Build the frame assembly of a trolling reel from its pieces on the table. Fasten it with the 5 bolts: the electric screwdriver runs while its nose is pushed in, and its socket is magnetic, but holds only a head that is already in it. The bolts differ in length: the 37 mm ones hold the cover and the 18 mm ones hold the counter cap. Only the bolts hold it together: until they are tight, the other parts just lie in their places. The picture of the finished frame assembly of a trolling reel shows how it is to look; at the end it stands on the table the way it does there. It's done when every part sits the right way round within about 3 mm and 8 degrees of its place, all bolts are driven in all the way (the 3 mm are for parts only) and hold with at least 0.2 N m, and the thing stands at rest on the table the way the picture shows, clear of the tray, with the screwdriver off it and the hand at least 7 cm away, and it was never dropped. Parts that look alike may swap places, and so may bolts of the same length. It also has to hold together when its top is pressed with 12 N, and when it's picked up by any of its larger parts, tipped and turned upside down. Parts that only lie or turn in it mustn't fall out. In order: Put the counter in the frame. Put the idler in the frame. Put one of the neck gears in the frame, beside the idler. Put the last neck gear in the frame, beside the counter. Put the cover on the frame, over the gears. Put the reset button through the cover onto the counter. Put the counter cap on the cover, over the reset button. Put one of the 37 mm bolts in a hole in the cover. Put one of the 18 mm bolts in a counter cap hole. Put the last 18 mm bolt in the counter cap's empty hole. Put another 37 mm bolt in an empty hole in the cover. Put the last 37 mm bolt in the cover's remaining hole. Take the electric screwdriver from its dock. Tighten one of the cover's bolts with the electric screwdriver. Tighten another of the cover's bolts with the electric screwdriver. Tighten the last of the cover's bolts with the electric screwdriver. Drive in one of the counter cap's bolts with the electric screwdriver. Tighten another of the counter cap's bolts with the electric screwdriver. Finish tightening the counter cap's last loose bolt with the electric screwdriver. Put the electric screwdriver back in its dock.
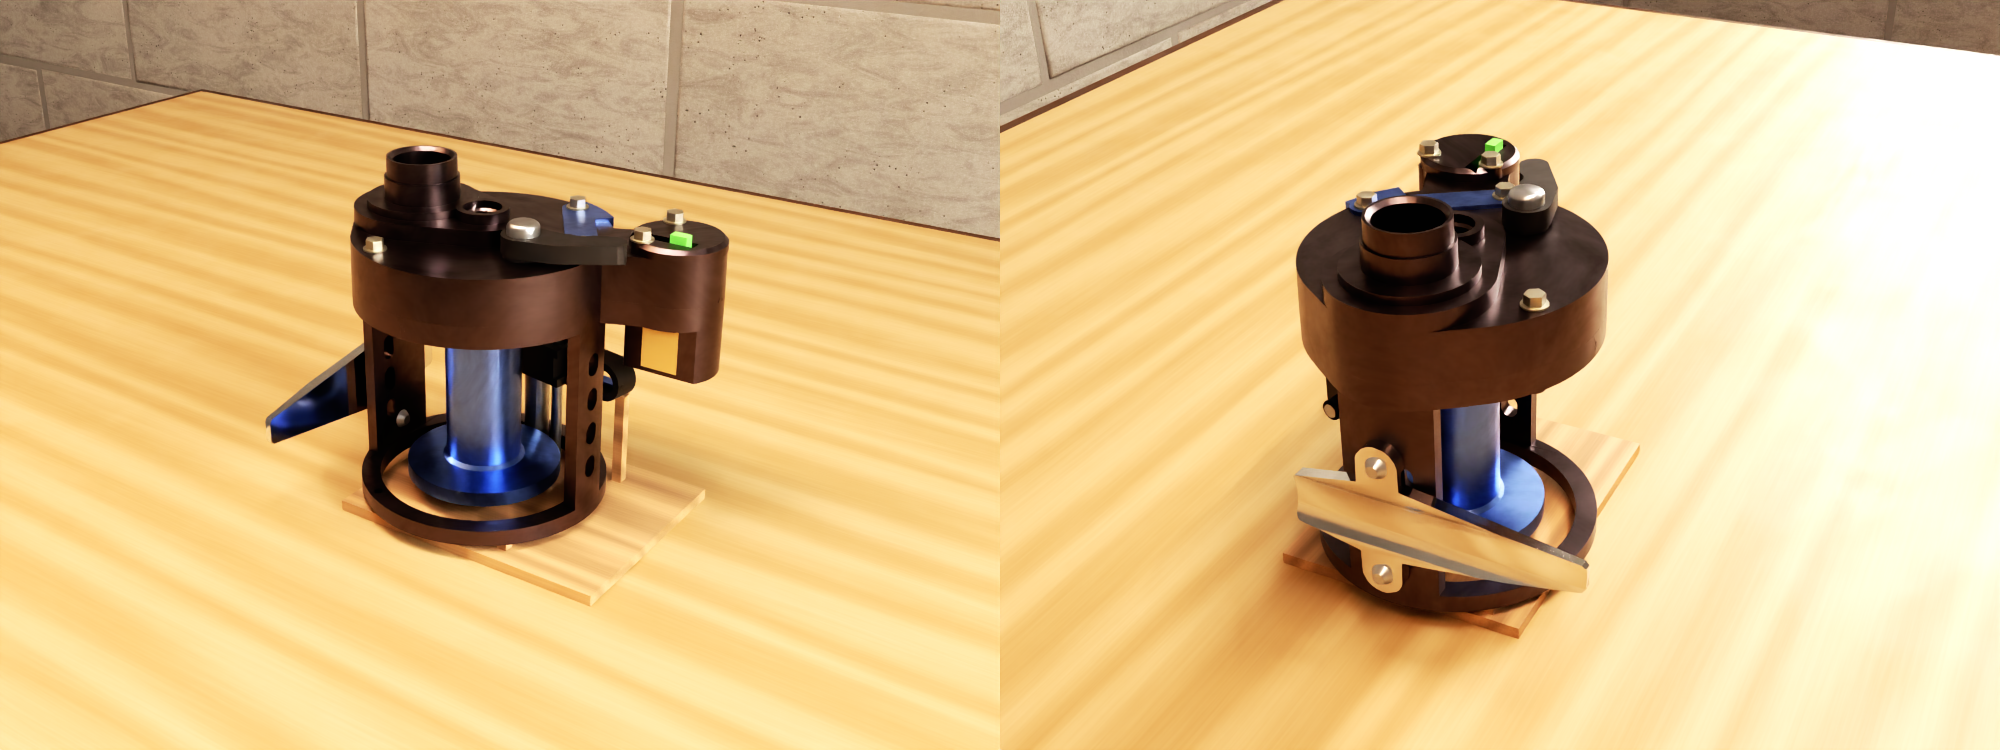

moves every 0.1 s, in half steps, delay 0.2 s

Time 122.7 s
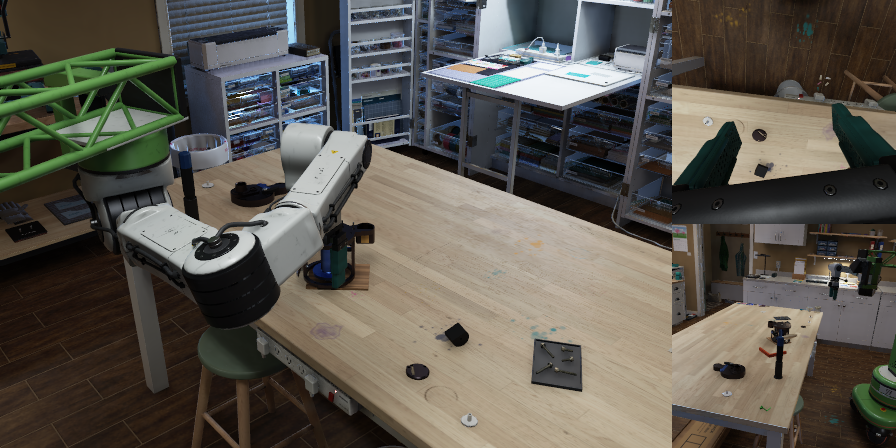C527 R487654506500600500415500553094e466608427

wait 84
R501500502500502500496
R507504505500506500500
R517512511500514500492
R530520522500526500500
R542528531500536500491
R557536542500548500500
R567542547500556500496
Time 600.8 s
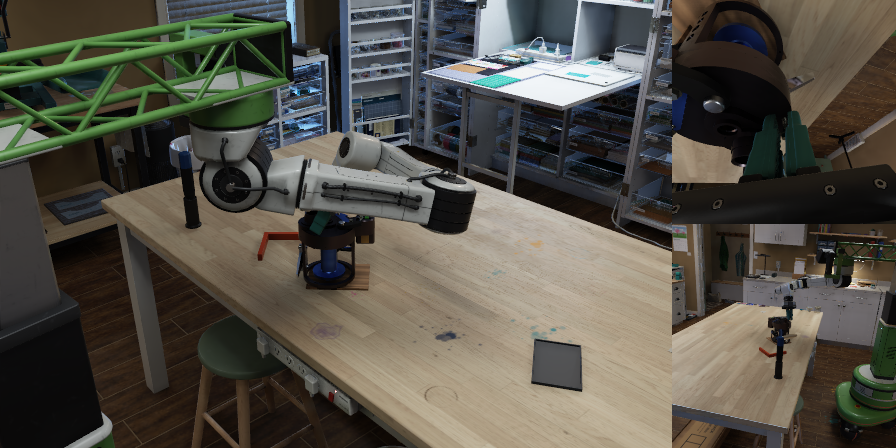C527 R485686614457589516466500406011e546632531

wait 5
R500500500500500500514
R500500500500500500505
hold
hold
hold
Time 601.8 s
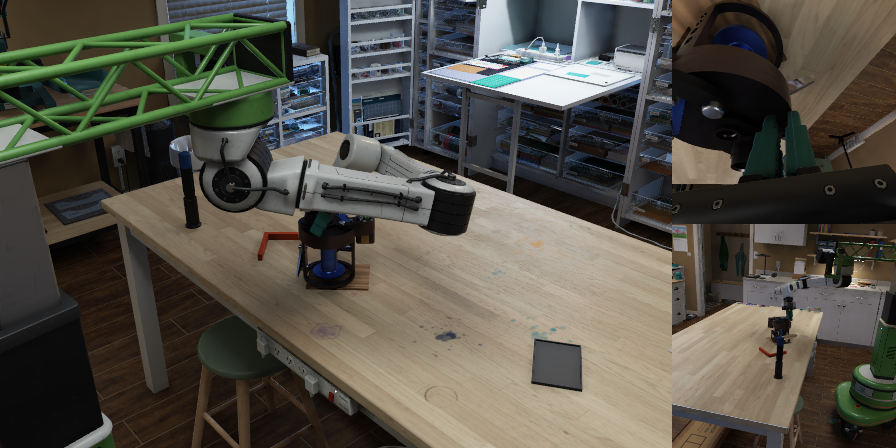C527 R485687614457589516466500406011e546633531

hold
R500498500
R501494502
R504482498
R508466498e503488496
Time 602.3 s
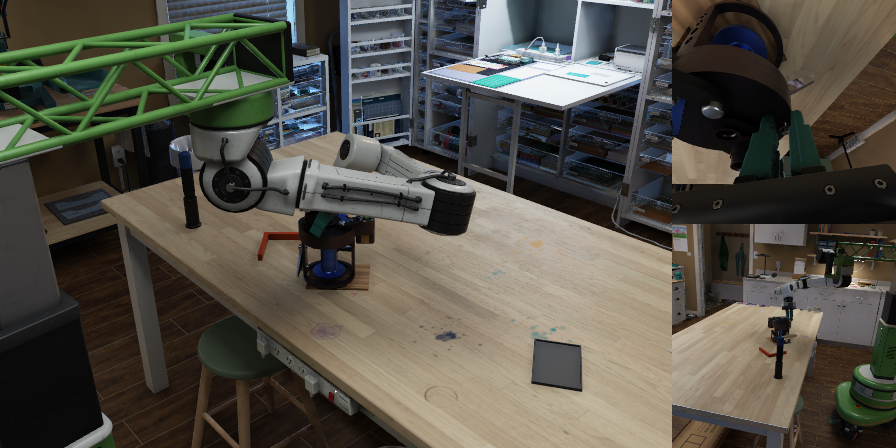C527 R485687614457589516466500406016e546633531

R511456496
R511454496
R509464495
R505482497
hold
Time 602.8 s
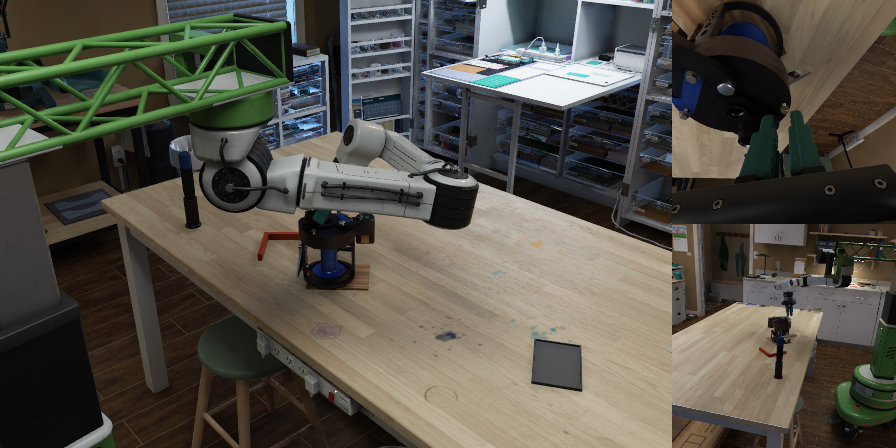C527 R487678613458589516466500406016e547629529

hold
hold
hold
hold
hold
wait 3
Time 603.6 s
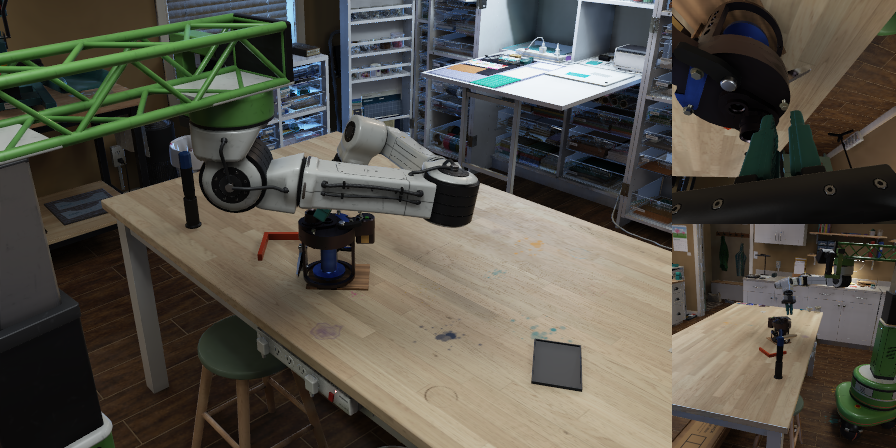C527 R488676613457589516466500406016e547628529

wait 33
R498496501
R498486501
R499470498e500472500
R501456497e499452498
R500446500e497442499
R500444500e498442501
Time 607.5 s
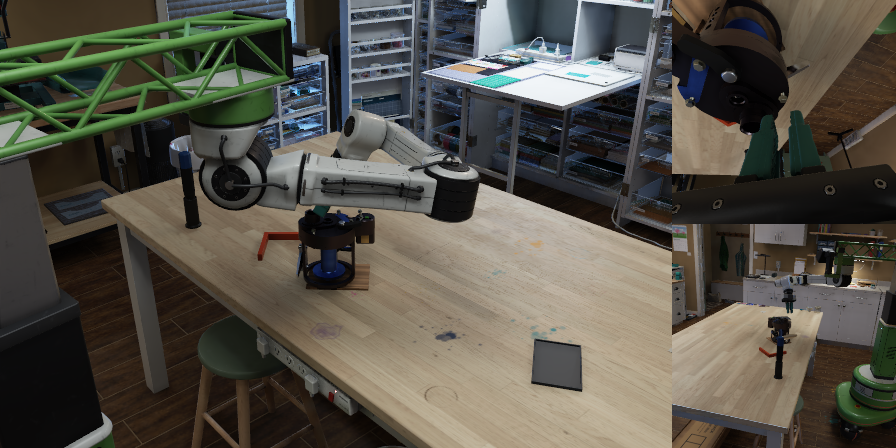C527 R488672613457589516466500406016e547625529

R500444500e498444501
R500452500
R500466500e496468500
hold
hold
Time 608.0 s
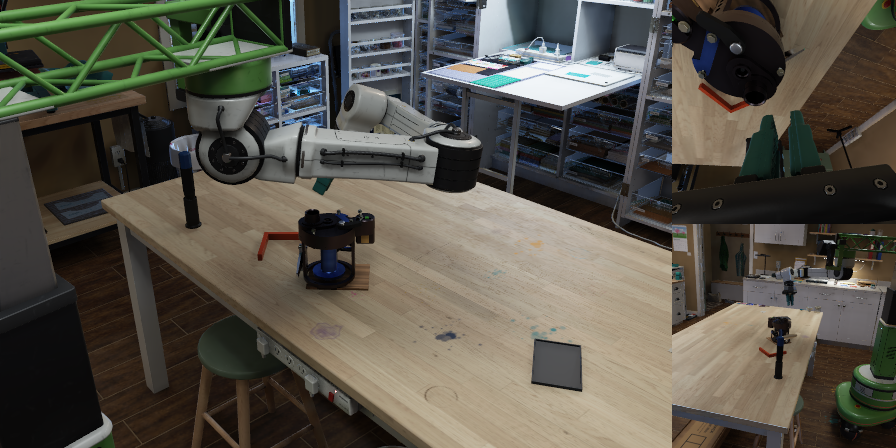C527 R488659613457589516466500406016e548611529

hold
hold
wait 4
B500502501
B500509503
B500518507
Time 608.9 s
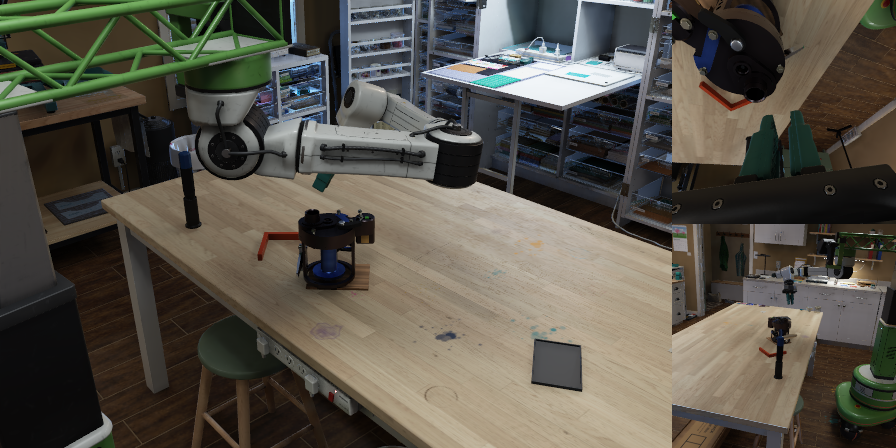C527 R488658613457589516466500406016e548609529

B500528511
B499537515
B499544518
B499551521
B499556523
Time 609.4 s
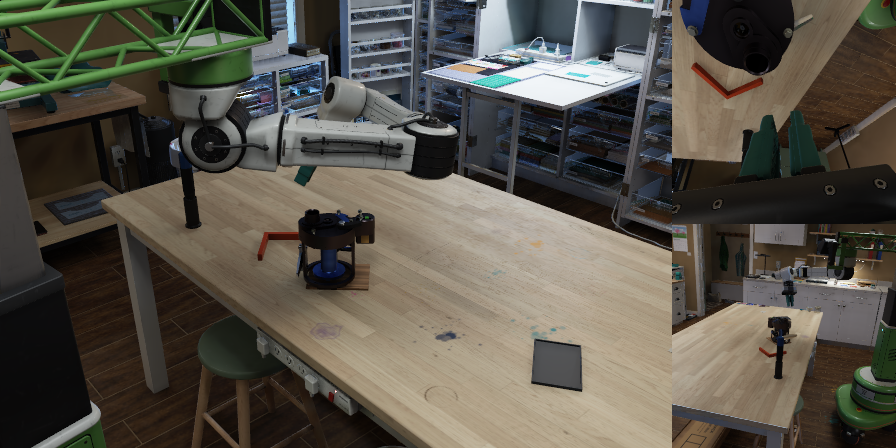C527 R474658624457589514469500405016e537609542

B499558523
B498559524
B498558524
B499556522
B499551520
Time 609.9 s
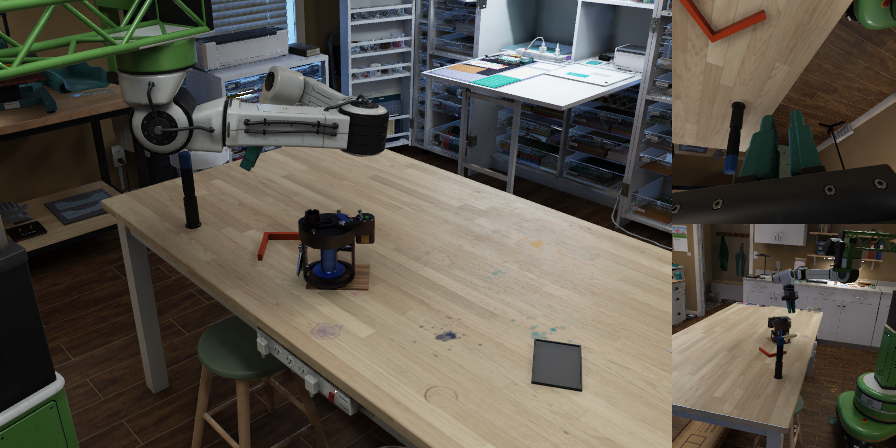C527 R438658650456589511477500403016e507609574

B499544518
B500536515
B500526511
B500516506
hold
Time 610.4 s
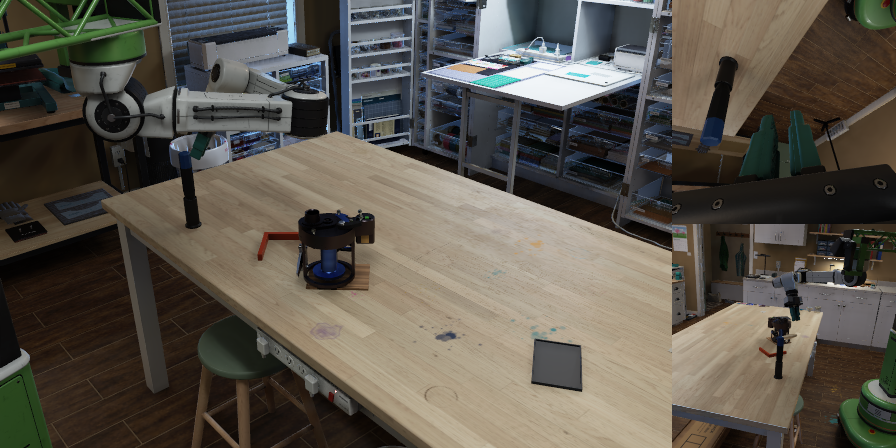C527 R405658670455589507485500401016e480609599

hold
hold
hold
hold
hold
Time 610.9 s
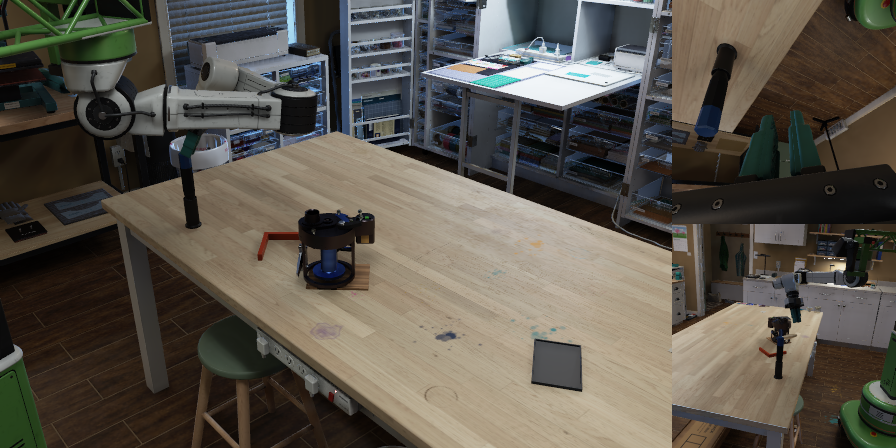C527 R400658673455589507486500401016e475609603

hold
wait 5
R499500503502498499507
R496500509503494496500
R494502517504488491514
R489504526507480487500
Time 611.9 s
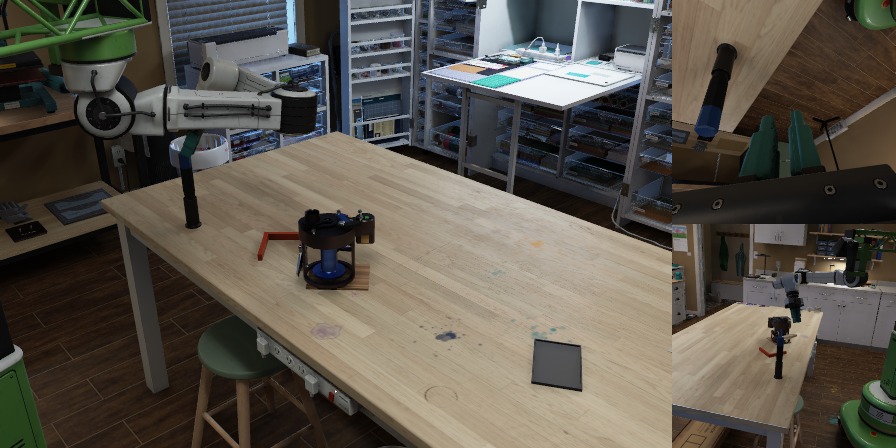C527 R400658673455589507486501401016e476609603

R489506538508472482521
R486508549510464476500
R484508557511456474510
R482510563510452472500
R483510564507452471505
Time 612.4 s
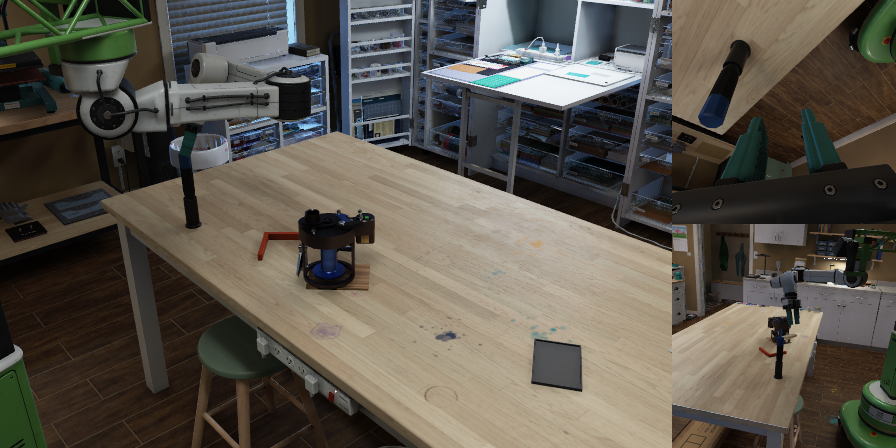C527 R398659681466594504507507401037e472604616

R482508567507452471500
R484504562504456475500
R486504553504462477500
R488506541501468481500
R491506530501476486500
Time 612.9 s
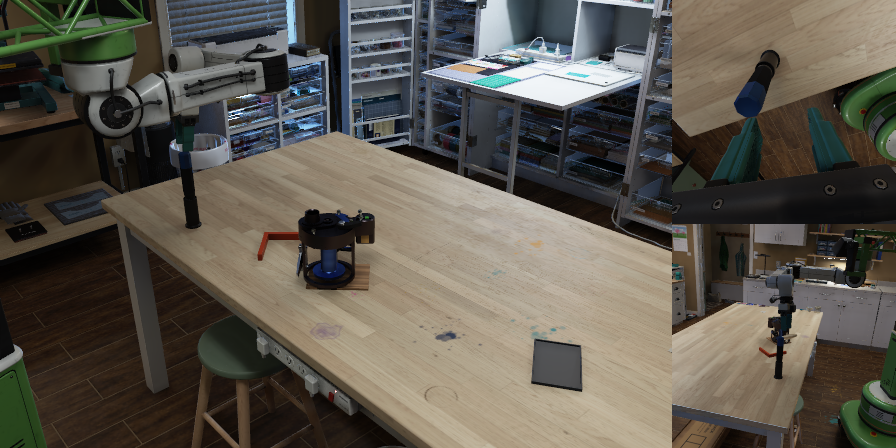C527 R393662698489599500550506413049e458596640

R495504519500484491500
hold
R501500502
hold
hold
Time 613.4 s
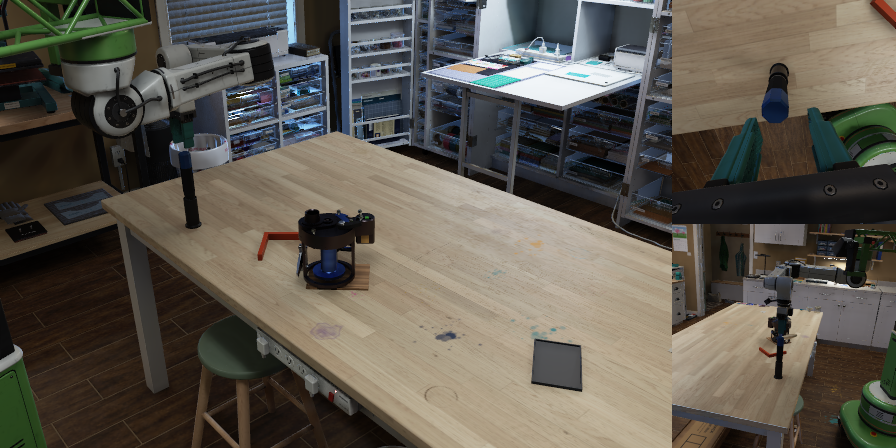C527 R391663705500600499566499425049e450594648

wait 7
R499504503500508500500
R497512506502518499503
R495524507502528499500
R495534507500534500500
R497546506501528502500
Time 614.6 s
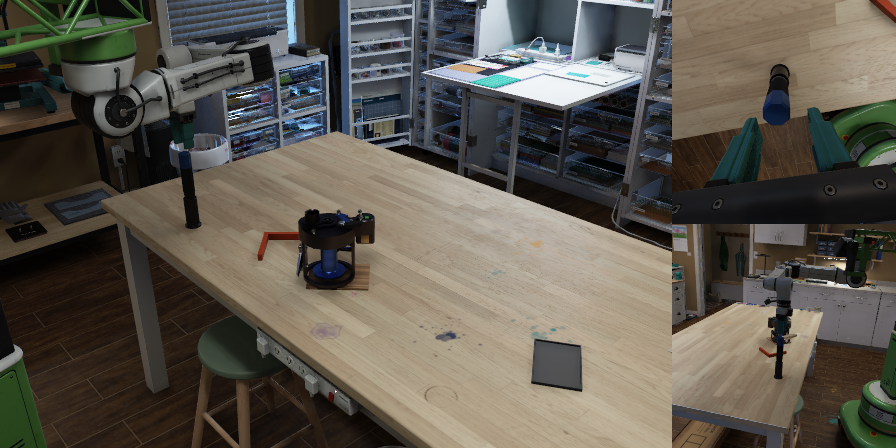C527 R391664706500600500561500421049e449594648

R498558505501516502495
R501564502500506500500
R500562500
R502558499500500500505
R499552498
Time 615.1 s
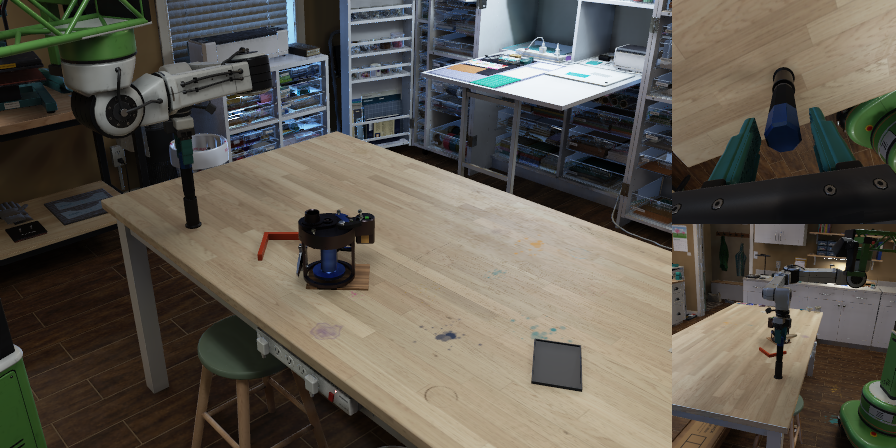C527 R390677707500600500545500410052e448601650

R500538500
R498526501
R500512500
hold
hold
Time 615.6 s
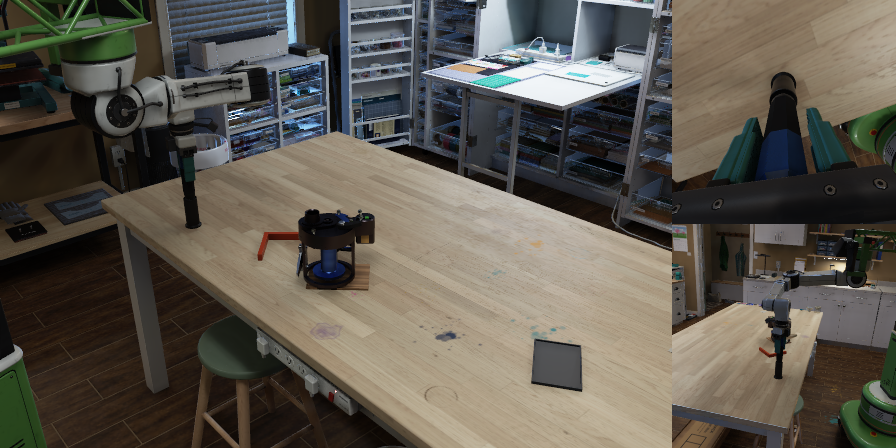C527 R390689707500600500545500410047e446608650

R500500500502500499460
R500500500502500499460
R500498500500500500460
hold
R500498500500500500460
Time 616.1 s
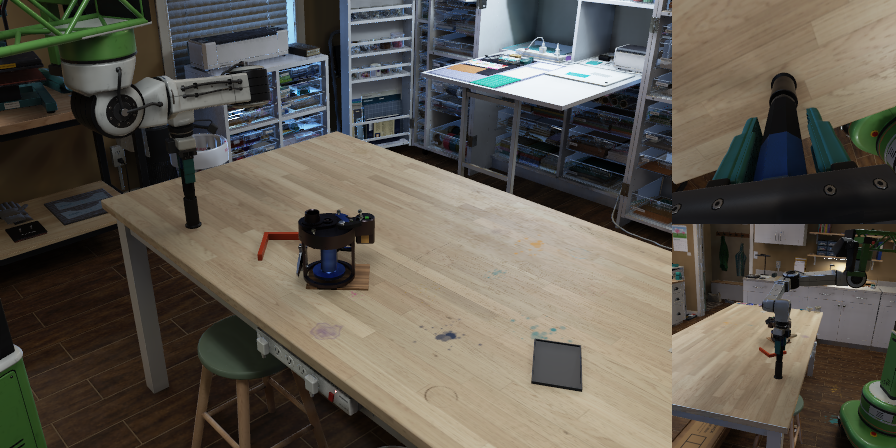C527 R390689707500600501545500411047e446608650

R500500500500500500466
hold
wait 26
R501494497
R501488497
R499474498
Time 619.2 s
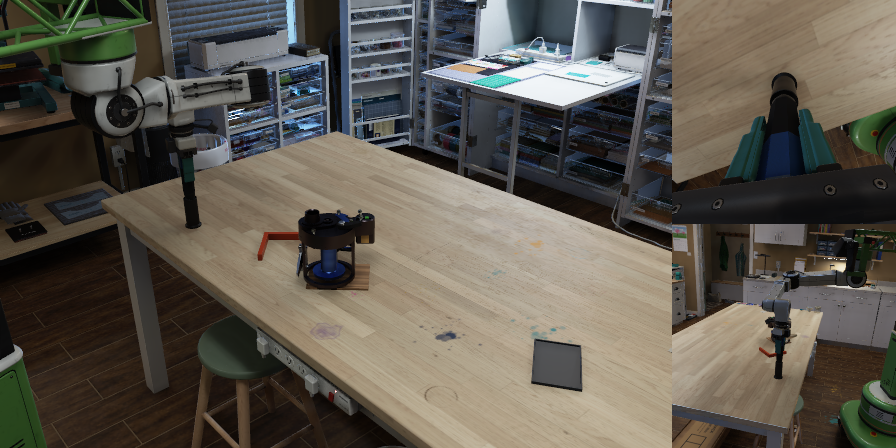C527 R390689707500600500545501410032e447608650

R499462498
R498448501
R501442502
R498438501
R499436498
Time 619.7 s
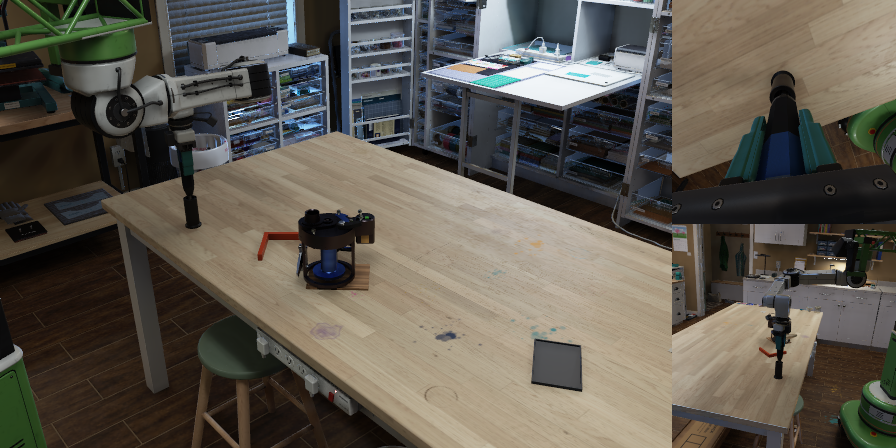C527 R390683707500600500545500410032e447604650

R503436496500502500500
R510440490500506500500e514474488
R521446479500510500500
R533452464500514500500
R546458447500520500500
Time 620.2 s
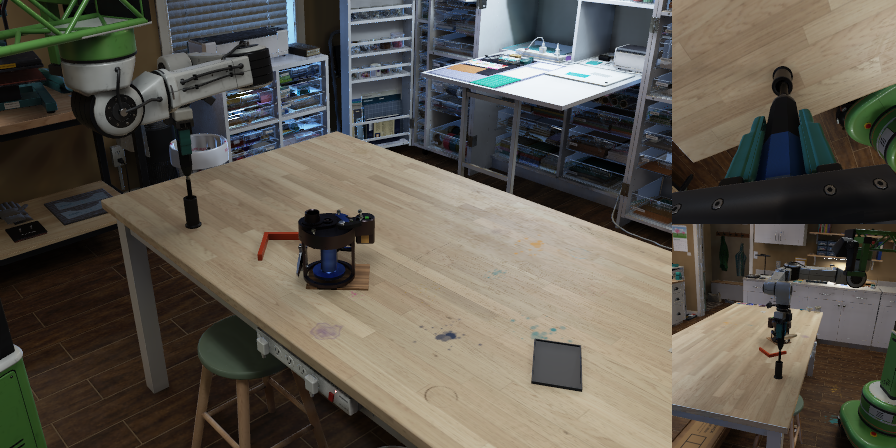C527 R391667706500600500543500410032e449596649

R556460437500526500500
R566464429498528501500
R570468425498530501500
R574470423500532500500
R572472424500532500500
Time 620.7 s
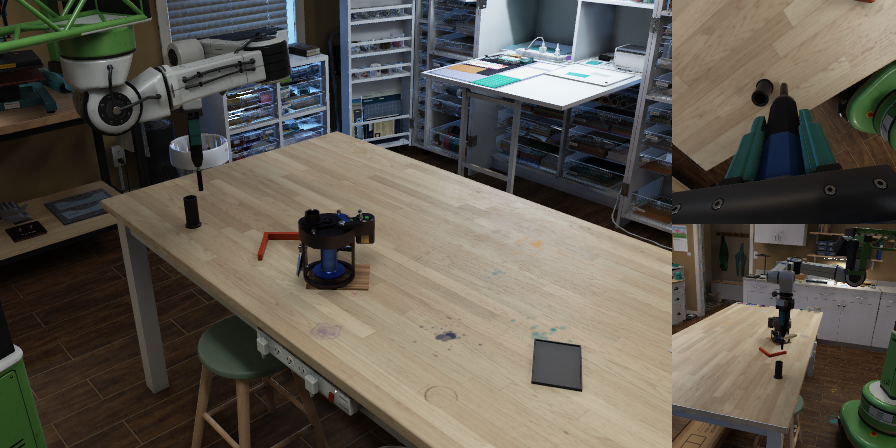C527 R404657693500600501525501403032e462589634

R573472425499532498500
R576472426497532499500
R576472426498532501500
R576472426500532500500
R572470424500532500500
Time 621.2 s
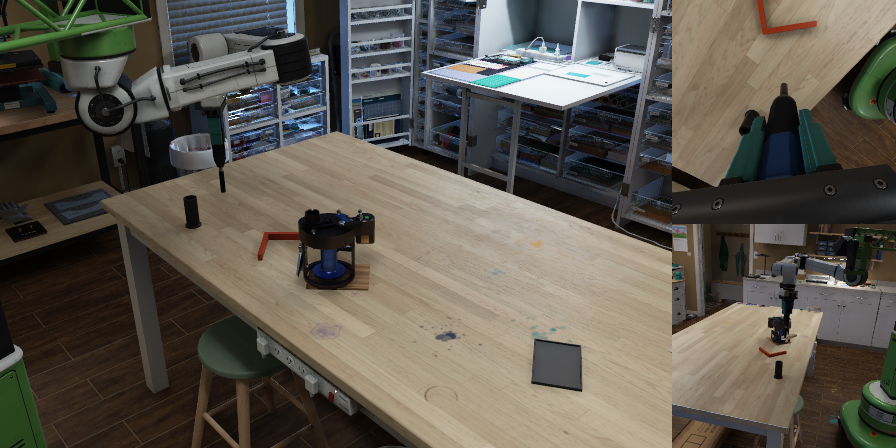C527 R423650673501600500496500400032e474583608

R570470420500532500500e507488384
R570470420500532500500
R570472420498532501500
R571472422498532501500
R572478419500532500500
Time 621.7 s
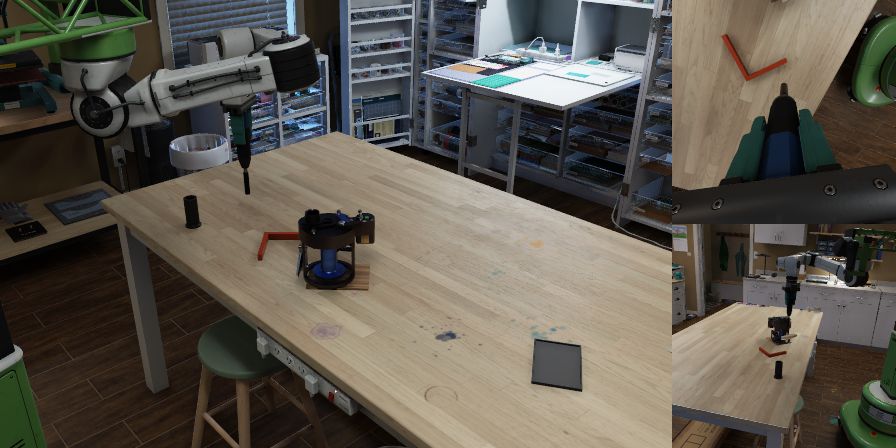C527 R442643653500600501468501405032e477579578

R571484422499532498500
R569490426499530498500
R558498436500526500500
R547504449500520500500
R533508464500514500500
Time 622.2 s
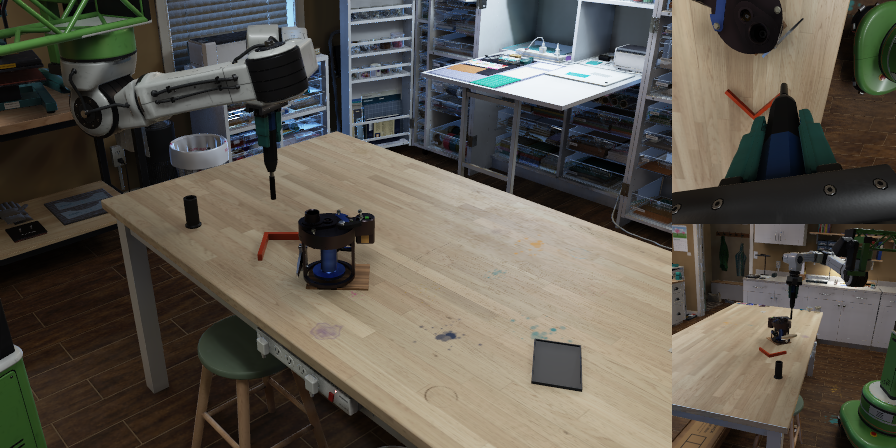C527 R460638633500600500442500418032e472577551

R521510477499510498500
R509506488
R504502498
R500498500
hold
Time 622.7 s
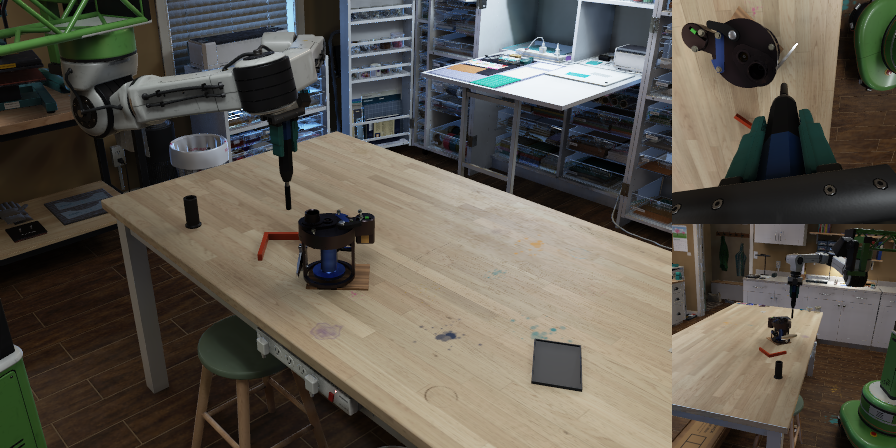C527 R468641624501600500433501426032e468578541

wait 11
R504498498
R514500492
R529500482
R547500469e489516472
R555504463
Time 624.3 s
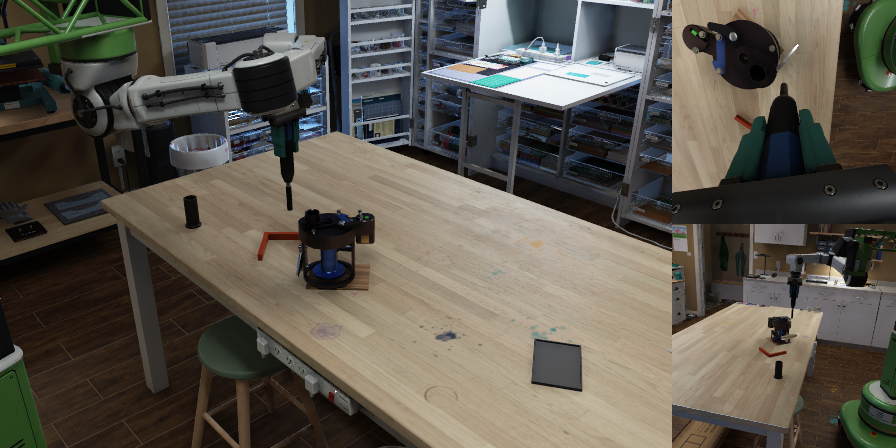C527 R470641623501600500433500426032e468578541

R554512466
R542518472500500500500
R524524485
R508526493
R501522497
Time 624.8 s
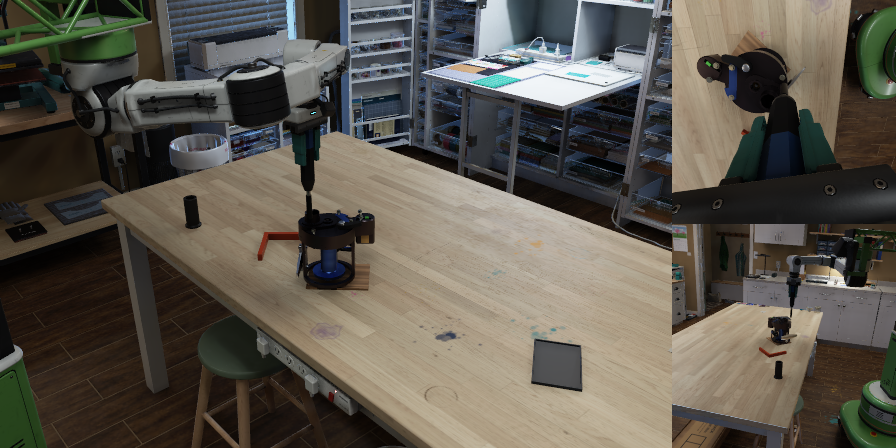C527 R482644615500600500433500426032e466583534

R499512498
R498504501
hold
hold
hold
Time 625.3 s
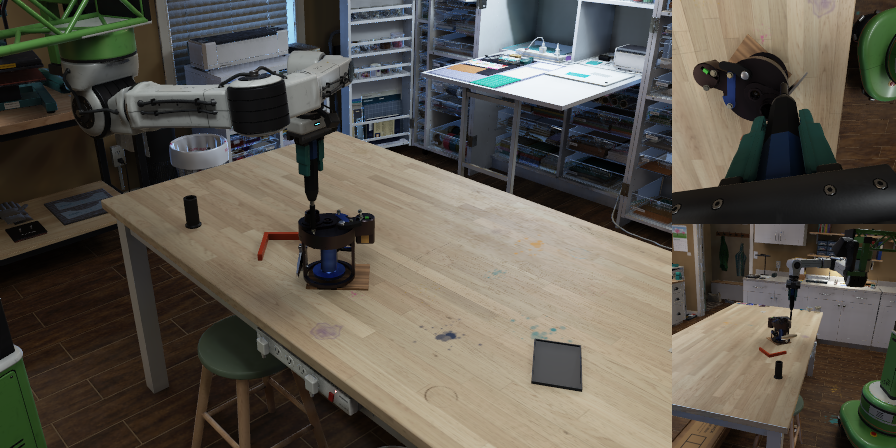C527 R483649614500600500433500426032e466586534

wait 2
R502502499
R502506499
R500506500
R500504500
R500508500
R500508500
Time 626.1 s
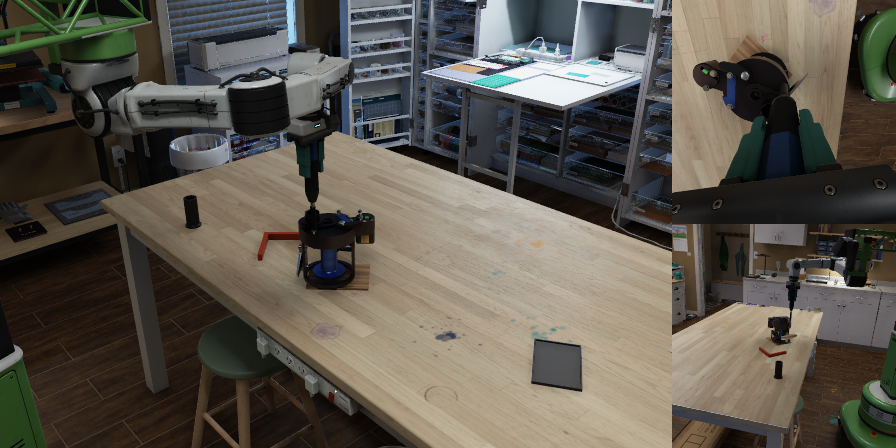C527 R483650615501600500433500426032e466586534

R500508500
R500510500
hold
R500506500
hold
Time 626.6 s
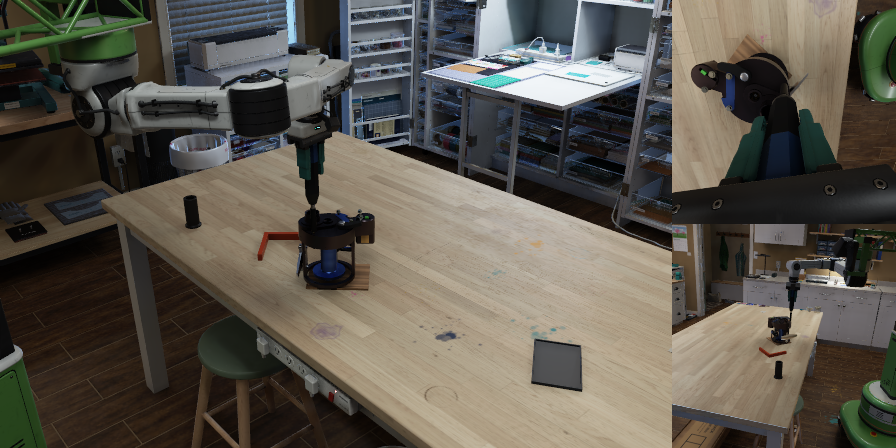C527 R483651615500600500433500426032e466587534

hold
hold
hold
hold
hold
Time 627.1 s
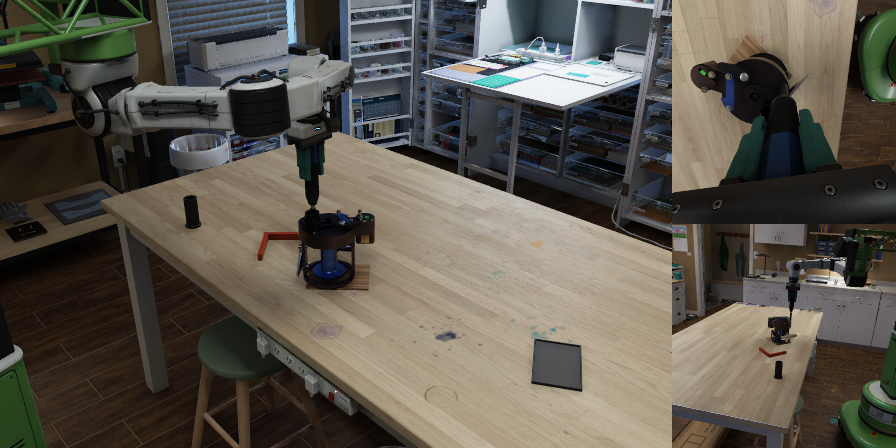C527 R483652615500600500433500426032e466587534

hold
hold
hold
hold
hold
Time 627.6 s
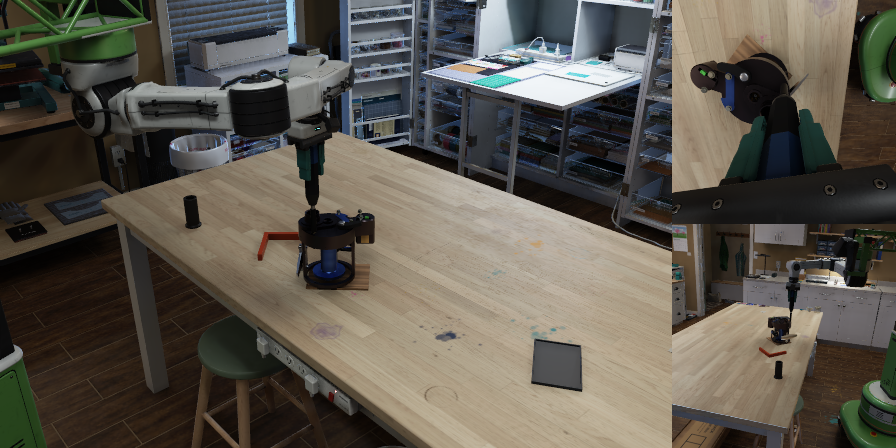C527 R483652615500600500433500426032e466587534

hold
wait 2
R500504500
hold
R498506501
R498506501
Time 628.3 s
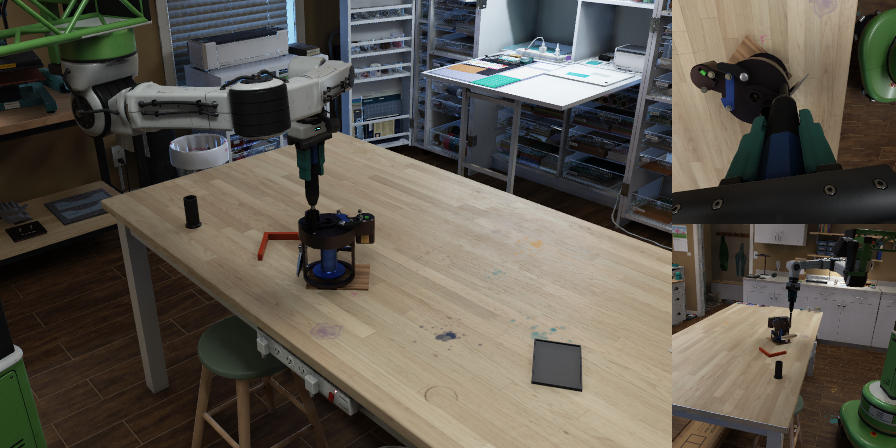C527 R483652615500600500433500426032e466587534

R499506503
hold
R500506500
hold
hold
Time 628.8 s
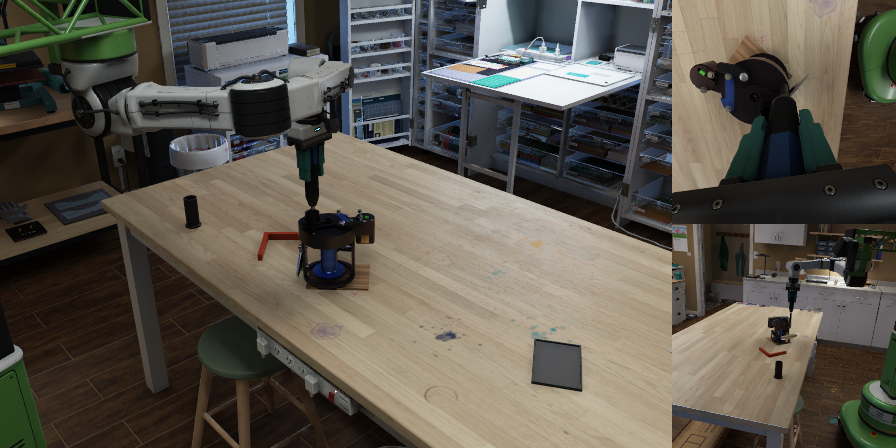C527 R483652615501600499433500426032e466587535

hold
hold
hold
hold
hold
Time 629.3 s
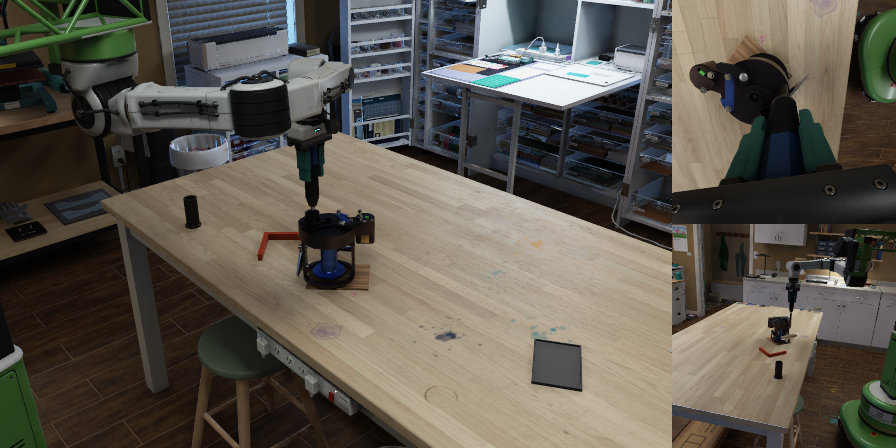C527 R483653615501600500433500426032e466587534

R500506500
hold
hold
hold
hold
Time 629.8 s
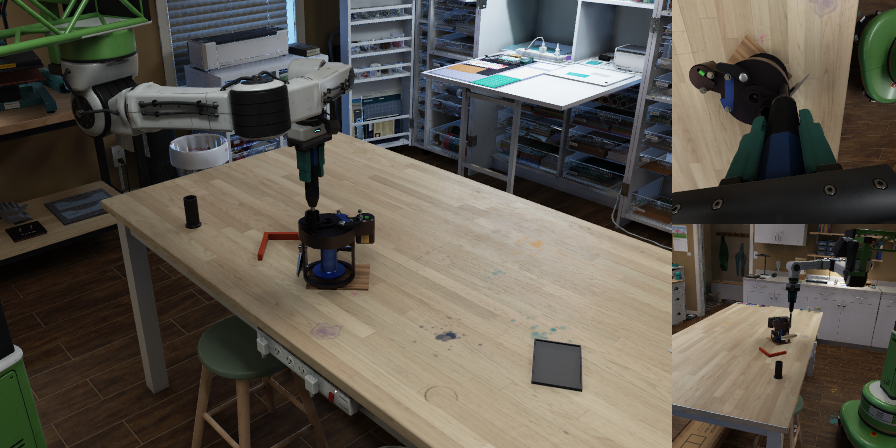C527 R483653615501600500433500426032e466588534

hold
hold
R500504500
hold
hold
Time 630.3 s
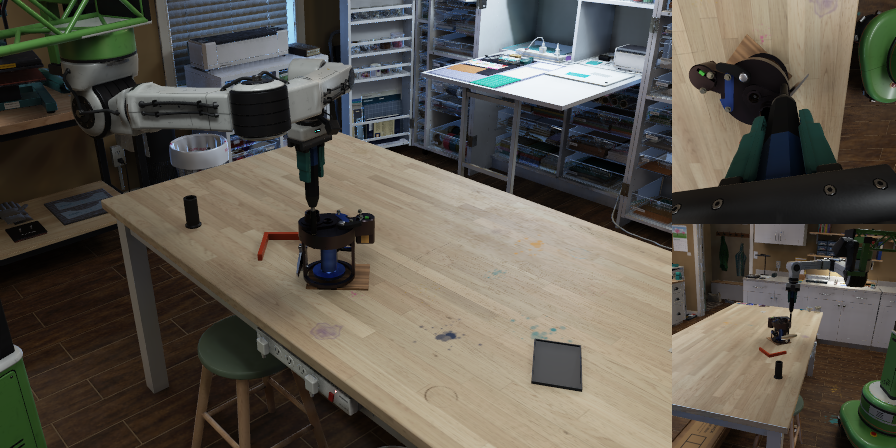C527 R483653615501600500433500426032e466588534

hold
R500506500
hold
hold
hold
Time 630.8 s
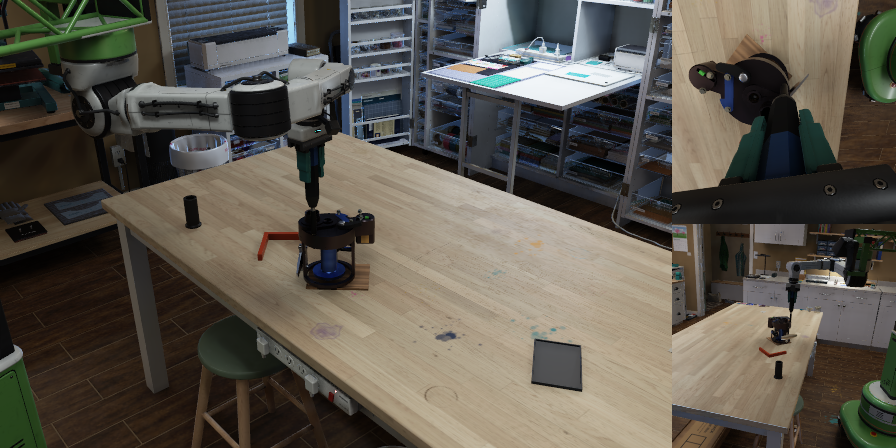C527 R483653615500600500433500426032e466588534

hold
R498504501
hold
hold
R500506500
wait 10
R500502500
R500496500
R500484500
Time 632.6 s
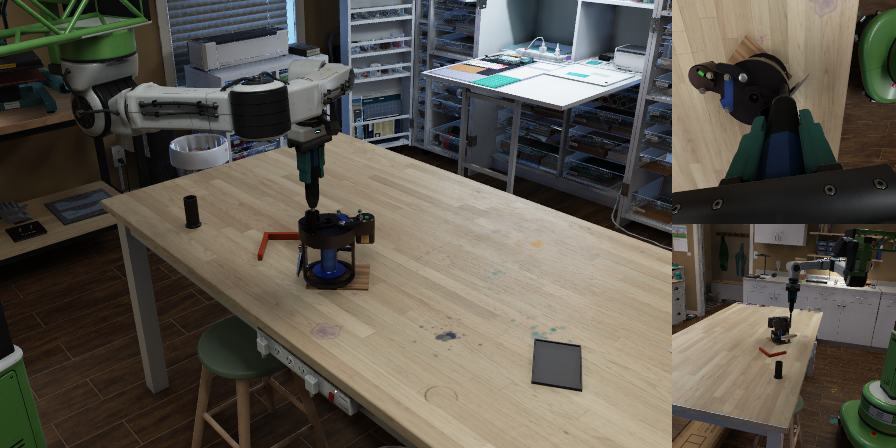C527 R483653615501600500433500426032e466588534

R500470500
R502456504
R505448509
R514460525
R523474542
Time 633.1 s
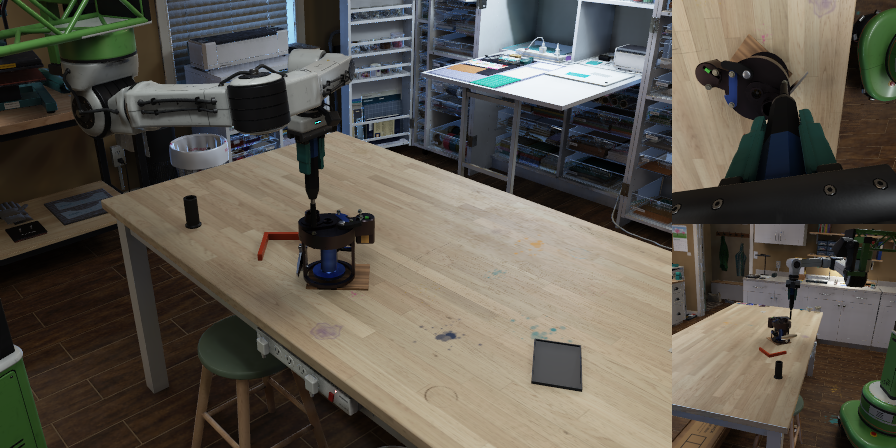C527 R484647615500600500433500426032e466585534

R535488559
R541492566
R542496568500500500500
R539498567
R534506557
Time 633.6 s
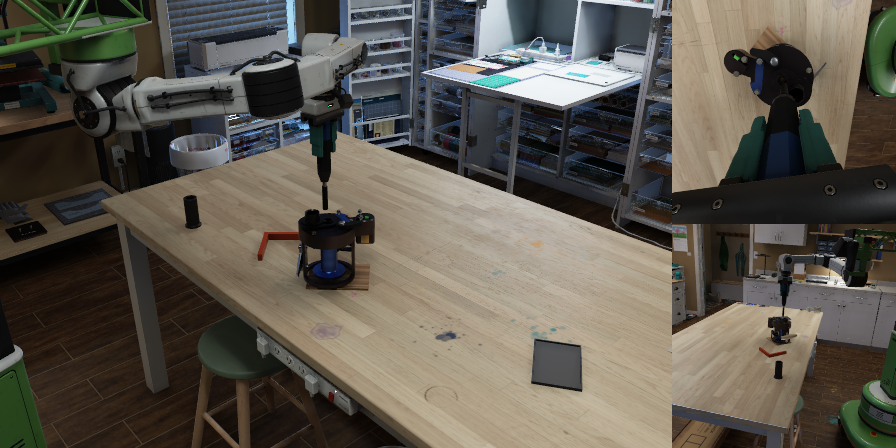C527 R491642628500600500433500426032e471582546

R524514544
R514520525
R506522511
R501514502
hold
